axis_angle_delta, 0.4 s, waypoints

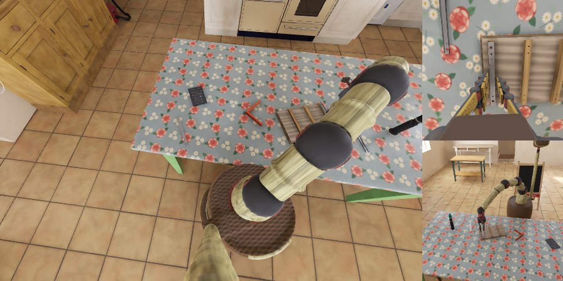R 328 -675 834, -1 0 -100, 7 100 0, 21. Base. Camera 31 163 1642, 38 -12 -91, -31 -95 0

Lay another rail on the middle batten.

position: 1.4 6.1 2.2; rotation: 0.00 0.01 1.00 12.3; gripper: 4.4
base: 0.0 0.0 0.0
